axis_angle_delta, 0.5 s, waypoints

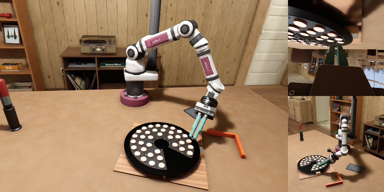R 433 181 70, 60 -58 -55, 67 74 -4, 6. Camera 951 -117 520, -88 16 -46, 16 99 4

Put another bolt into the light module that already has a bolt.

position: 0.6 -0.3 -1.6; rotation: -0.75 -0.18 0.63 2.4; gripper: 0.0
